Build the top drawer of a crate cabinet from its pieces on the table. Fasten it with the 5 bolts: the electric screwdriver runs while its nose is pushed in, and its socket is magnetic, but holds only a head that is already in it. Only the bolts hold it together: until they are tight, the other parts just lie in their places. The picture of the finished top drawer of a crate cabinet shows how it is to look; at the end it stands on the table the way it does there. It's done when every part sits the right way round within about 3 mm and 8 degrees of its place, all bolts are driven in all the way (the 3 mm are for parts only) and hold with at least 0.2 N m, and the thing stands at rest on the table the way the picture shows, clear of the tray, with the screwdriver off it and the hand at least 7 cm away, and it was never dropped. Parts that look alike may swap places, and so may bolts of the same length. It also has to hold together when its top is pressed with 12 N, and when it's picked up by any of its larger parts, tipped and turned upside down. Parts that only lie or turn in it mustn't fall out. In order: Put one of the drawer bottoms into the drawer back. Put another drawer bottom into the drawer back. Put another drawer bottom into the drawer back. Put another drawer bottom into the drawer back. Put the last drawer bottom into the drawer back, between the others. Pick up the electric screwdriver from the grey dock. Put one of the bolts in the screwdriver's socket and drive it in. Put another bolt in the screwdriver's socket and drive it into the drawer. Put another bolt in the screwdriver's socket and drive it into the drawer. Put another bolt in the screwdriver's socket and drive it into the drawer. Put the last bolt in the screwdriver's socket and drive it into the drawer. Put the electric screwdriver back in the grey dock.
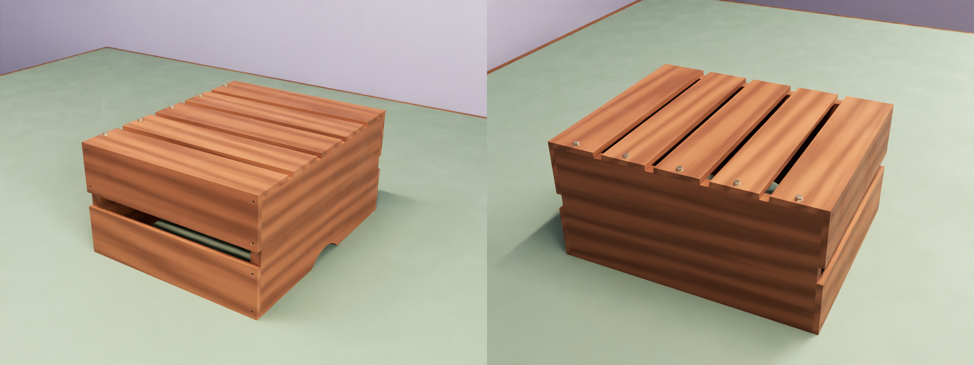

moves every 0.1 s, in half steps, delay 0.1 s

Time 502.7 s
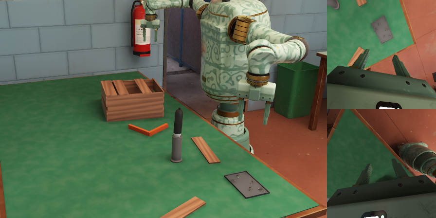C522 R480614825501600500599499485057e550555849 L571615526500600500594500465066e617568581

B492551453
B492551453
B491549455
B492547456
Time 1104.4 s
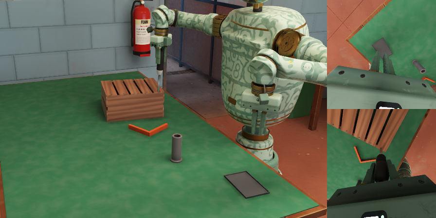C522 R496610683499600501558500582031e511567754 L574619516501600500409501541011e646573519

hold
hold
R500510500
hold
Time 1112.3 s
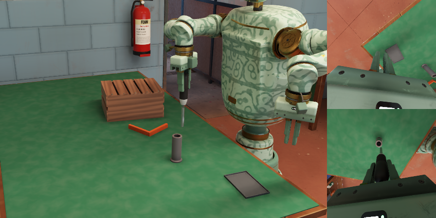C522 R520606576505600498558499582031e513564649 L596619501501600500409501541011e660545528

R498508500
hold
R500500502
hold
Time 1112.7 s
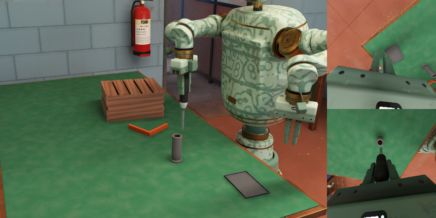C522 R520609574505600497558500582031e514565648 L595619501501600500409501541011e660545528

hold
R500498502
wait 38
R500498502
R497498504
R493500507
R488502510
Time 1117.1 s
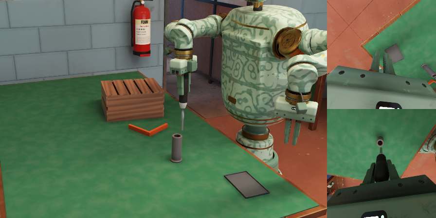C522 R520609575505600497558500582031e514566649 L596619501501600500409501541011e660545528

R486506512e490516511
R486512512
R486518510
R491520507
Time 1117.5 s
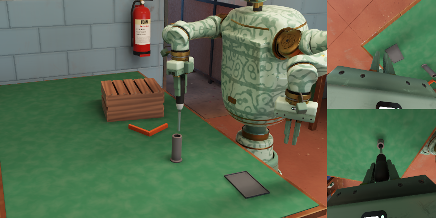C522 R516612577505600497558500582031e512568651 L595619501501600500409501541011e660545528

R497524504
R500530502
R502534502
R502538502
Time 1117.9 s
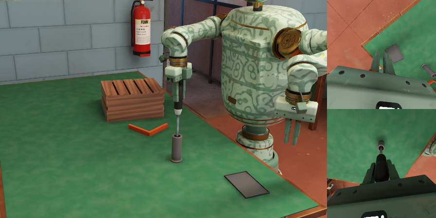C522 R515618577505600497558500582031e511572652 L596619501501600500409501541011e660545528

R500544500
R500552500
R500556502
R502554502
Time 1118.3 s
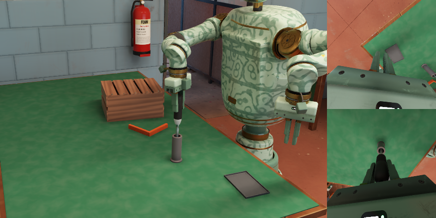C522 R515629577505600498558499582031e512579652 L595619501501600500409501541011e660545528

R502546502
R502538500
R500530500
R500522502
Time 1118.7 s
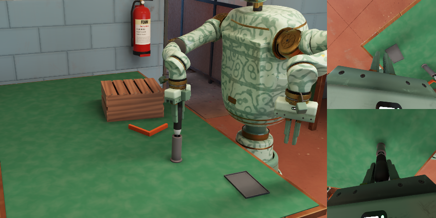C522 R516639577505600497558499582031e513585652 L596619501501600500409501541011e660545528

R500512502
R500506502
hold
hold
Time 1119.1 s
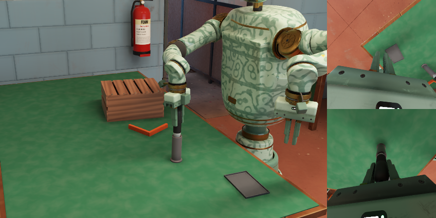C522 R515642577505600497558499582031e514587653 L596619501501600500409501541011e660545528

R500498500
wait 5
R500498500500500502529
hold
R500500502500500500500
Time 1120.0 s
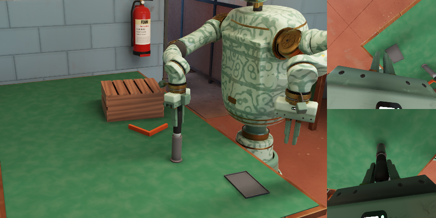C522 R515642577505600497558499582032e514587652 L596619501501600500409501541011e660545528

hold
hold
hold
R502498500
R502492500
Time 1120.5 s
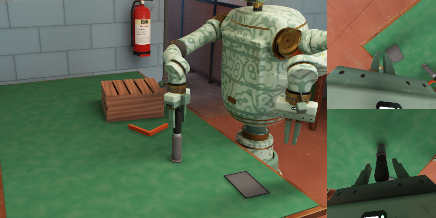C522 R515642578504600497558499582060e514587652 L596619501501600500409501541011e660545528

R502480500
R500464500
R498448500
R498432502
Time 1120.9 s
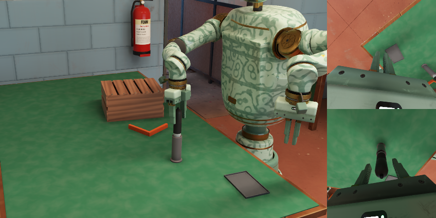C522 R515638577504600497558500582060e513585652 L596619501501600500409501541011e660545528

R500420502
R500420502
R502428500
R502444500
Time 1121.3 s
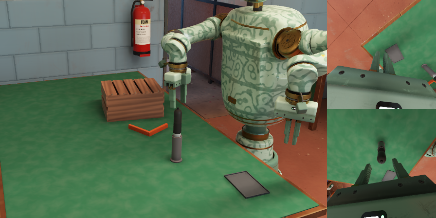C522 R515622578504600497558500582060e511576652 L596619501501600500409501541011e660545528

R502460500
R502478500
R502490500
hold
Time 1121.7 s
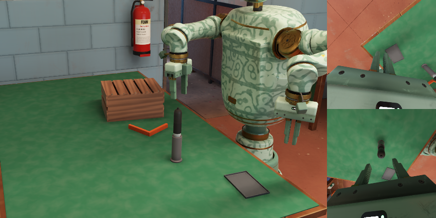C522 R515613577504600498558500582060e511570651 L596619501501600500409501541011e660545528

hold
hold
hold
hold
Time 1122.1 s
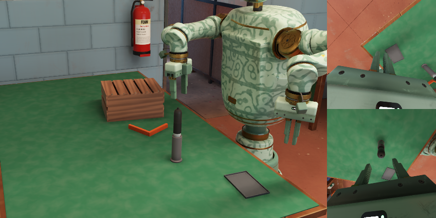C522 R515613577504600498558499582060e511570651 L596619501501600500409501541011e660545528

hold
hold
hold
hold
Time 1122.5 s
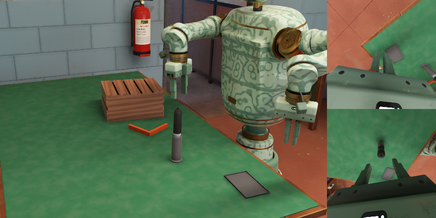C522 R515613577504600498558499582060e511570651 L596619501501600500409501541011e660545528

done
